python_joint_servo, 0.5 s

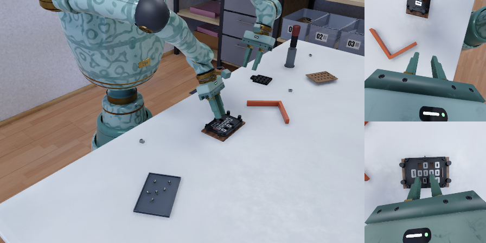R joints 95 -12 -131 87 -141 68 88, 449 67 811, 45 1 -89, 21 -97 9, 23. L joints 65 72 -75 108 -103 76 -83, 413 300 900, 0 -43 -90, -100 1 0, 32. Torso joints 335. Base. Camera 1016 -773 1446, -55 62 -55, 75 66 0
right.servo_j([1.660, -0.210, -2.289, 1.523, -2.453, 1.185, 1.528])
right.gripper.move(0.023)
left.servo_j([1.132, 1.265, -1.313, 1.887, -1.792, 1.323, -1.449])
left.gripper.move(0.032)
torso.move(0.335)
base.move(0.000, 0.000, 0.000)

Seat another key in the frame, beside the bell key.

right.servo_j([1.614, -0.169, -2.185, 1.390, -2.188, 1.173, 0.787])
